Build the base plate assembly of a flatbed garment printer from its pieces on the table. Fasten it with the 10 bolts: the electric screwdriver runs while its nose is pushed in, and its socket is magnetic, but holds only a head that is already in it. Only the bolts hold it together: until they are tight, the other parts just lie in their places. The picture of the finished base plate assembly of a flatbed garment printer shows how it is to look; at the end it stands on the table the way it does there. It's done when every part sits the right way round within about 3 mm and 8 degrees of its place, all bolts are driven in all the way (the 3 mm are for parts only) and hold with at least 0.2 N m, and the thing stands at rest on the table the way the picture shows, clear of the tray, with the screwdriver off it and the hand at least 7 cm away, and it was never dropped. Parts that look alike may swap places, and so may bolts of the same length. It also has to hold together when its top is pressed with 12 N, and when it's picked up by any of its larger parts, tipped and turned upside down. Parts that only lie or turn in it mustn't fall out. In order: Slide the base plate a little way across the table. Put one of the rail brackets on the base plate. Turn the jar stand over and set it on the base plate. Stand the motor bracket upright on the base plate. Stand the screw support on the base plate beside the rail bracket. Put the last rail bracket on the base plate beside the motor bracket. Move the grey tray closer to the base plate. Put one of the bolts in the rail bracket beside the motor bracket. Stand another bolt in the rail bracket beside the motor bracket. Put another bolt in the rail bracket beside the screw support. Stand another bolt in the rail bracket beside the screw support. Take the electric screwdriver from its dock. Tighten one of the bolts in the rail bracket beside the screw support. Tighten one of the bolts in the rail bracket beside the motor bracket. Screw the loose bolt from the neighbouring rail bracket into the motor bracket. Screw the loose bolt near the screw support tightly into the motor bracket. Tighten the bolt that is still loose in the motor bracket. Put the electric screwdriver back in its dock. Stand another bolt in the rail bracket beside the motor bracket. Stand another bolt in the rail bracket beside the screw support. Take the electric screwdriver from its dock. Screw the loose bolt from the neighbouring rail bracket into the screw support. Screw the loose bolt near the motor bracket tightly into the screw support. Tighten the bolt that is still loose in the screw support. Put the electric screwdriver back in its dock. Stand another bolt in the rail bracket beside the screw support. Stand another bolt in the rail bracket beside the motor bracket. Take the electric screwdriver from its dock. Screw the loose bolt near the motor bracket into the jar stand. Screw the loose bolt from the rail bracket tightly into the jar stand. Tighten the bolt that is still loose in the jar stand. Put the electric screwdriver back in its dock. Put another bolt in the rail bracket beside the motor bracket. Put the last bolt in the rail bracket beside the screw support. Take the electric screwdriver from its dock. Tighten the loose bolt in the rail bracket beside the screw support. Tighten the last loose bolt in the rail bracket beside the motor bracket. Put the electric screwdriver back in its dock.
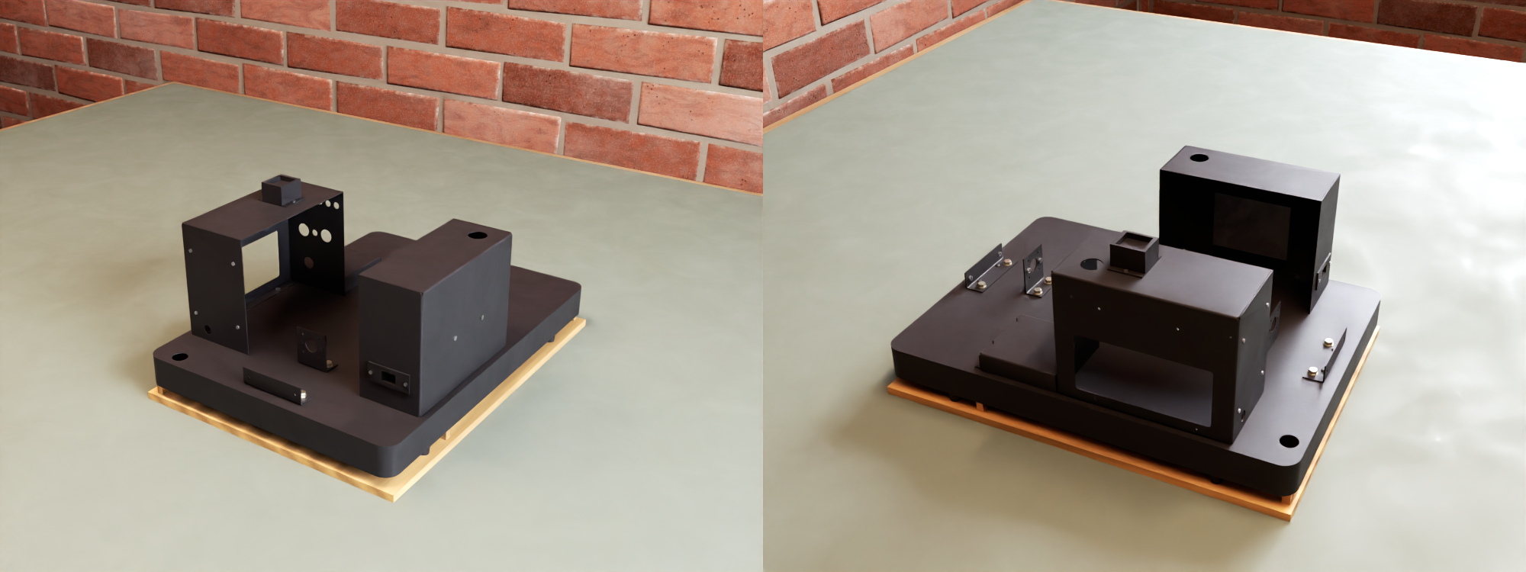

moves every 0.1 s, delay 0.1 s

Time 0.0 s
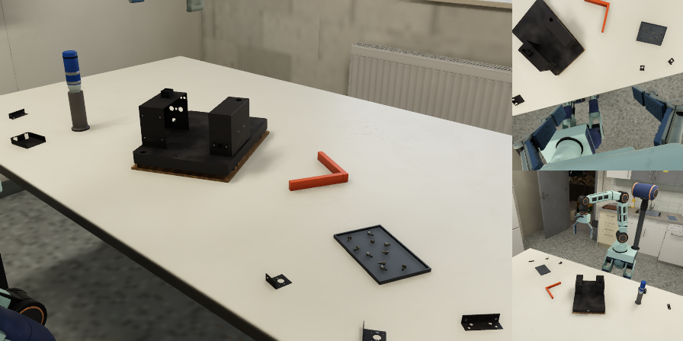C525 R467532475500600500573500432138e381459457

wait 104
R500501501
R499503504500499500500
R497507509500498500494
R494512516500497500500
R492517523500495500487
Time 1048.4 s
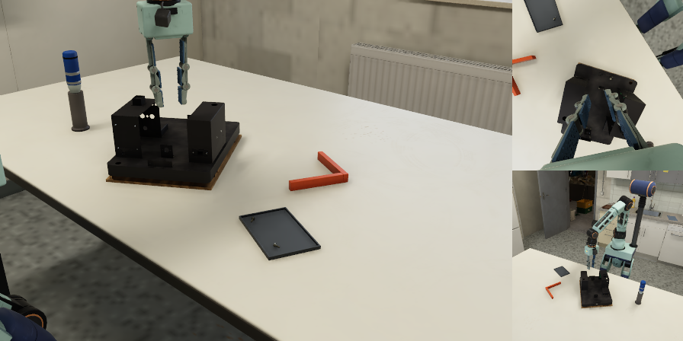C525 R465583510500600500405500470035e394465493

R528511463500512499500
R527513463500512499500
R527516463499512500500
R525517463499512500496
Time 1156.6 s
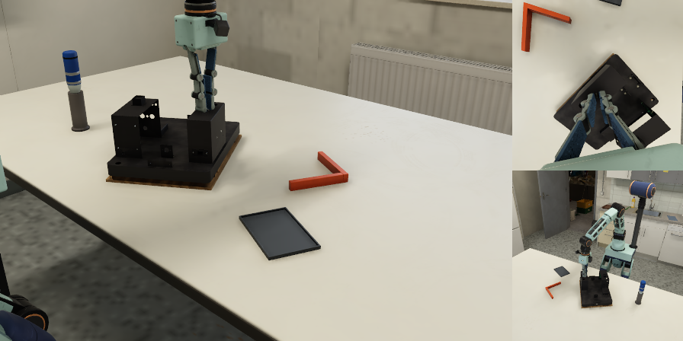C525 R476589529500600500435500424012e408475497

R500497500499500498500
R500495500497500496500
R499494500494500493503
R499494501490500489500
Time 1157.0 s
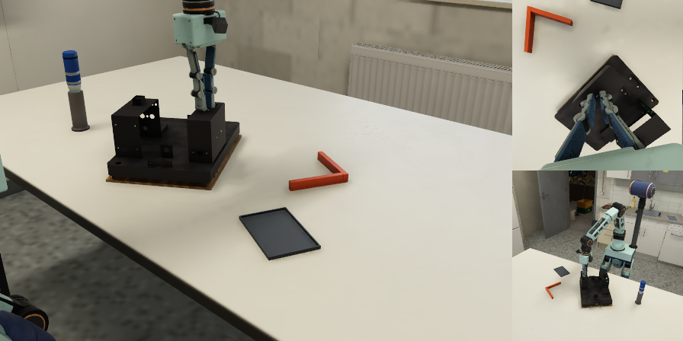C525 R476587529504600497435500424013e404474498

R498495502487500486496
R498498502485500483500
R498500502484500481494
R497500503484500481500e461517537
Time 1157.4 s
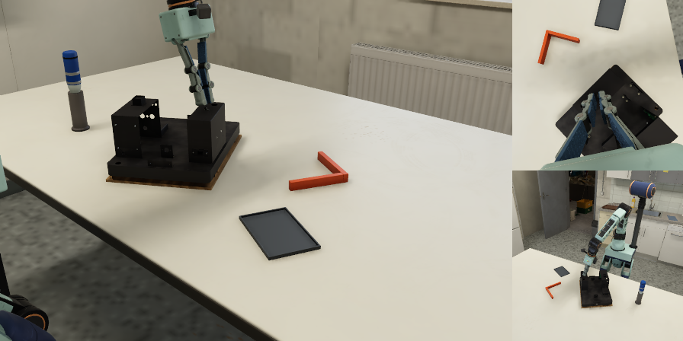C525 R475586529526594478435500424007e391476508

R497500503484500481500
R498501502483500481500
R498502502483500481500
R497502503484500481500
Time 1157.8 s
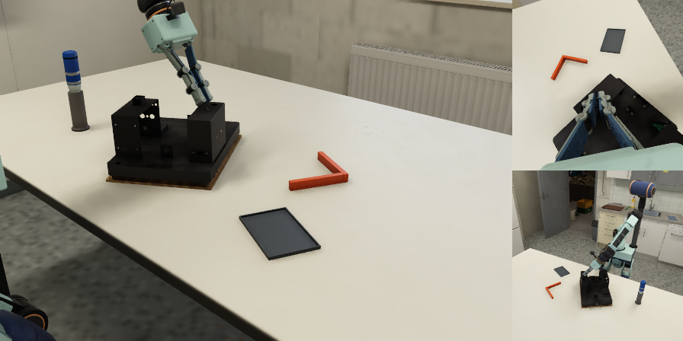C525 R474586531553572455435500424007e374488524

R497502502484500481493
R498502502484500481500
R498502502485500482500
R498502501487500485500
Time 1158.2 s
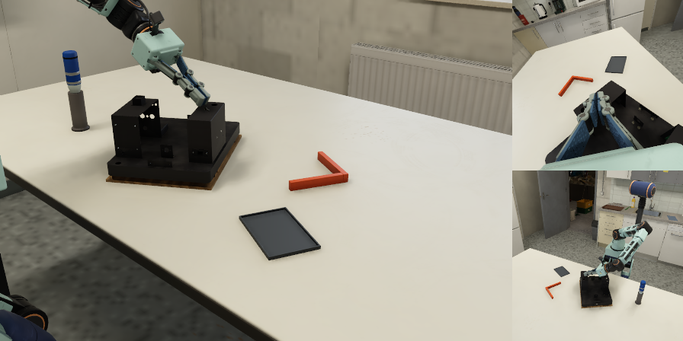C525 R473587532567547443435500424000e361510536

R499502501490500488500
R500502500493500492500
R500502500496500496500
hold
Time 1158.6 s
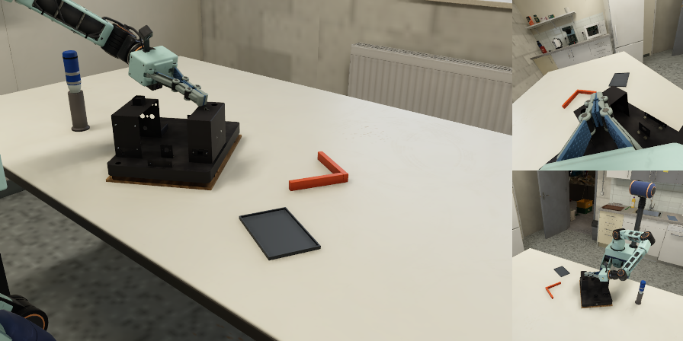C525 R473587532573527438435500424000e357522539

R500500500
hold
hold
hold
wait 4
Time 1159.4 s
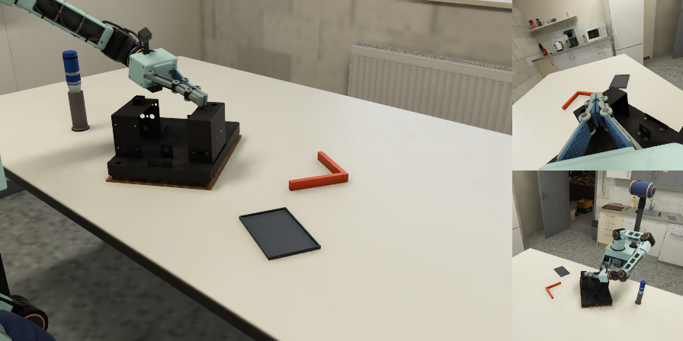C525 R473588532573527438435500424000e357522539

R500501500
R500503499
R501504499
R502504499
R502503498
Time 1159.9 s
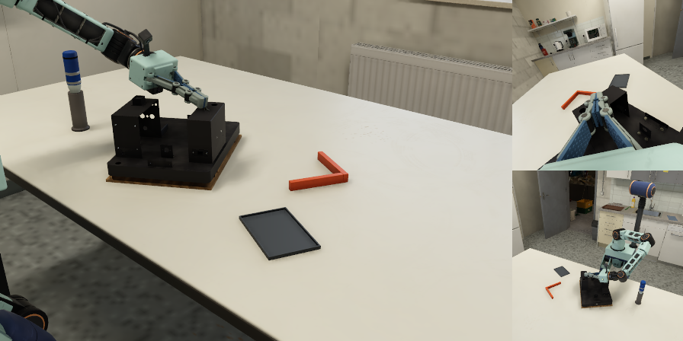C525 R473589532573527438435500424000e357523540

R502501498
R502500498
hold
R501500499
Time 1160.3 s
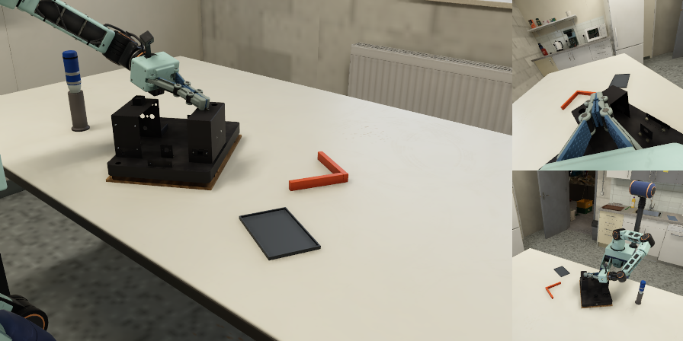C525 R474589531573527438435500424000e357523540

hold
hold
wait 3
R499500501
R498499502
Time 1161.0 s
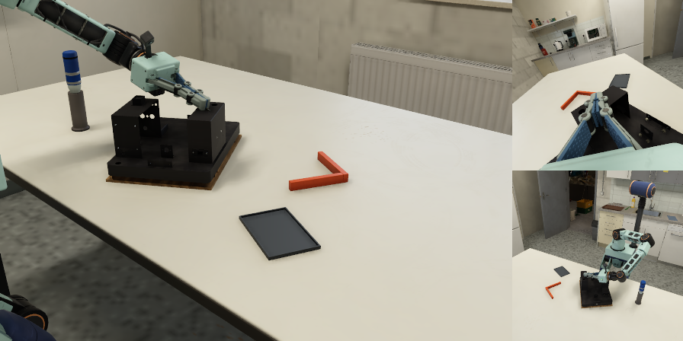C525 R474589531573527438435500424000e357523540

hold
R499499501500500500514
R500500500500500500513
R500500500
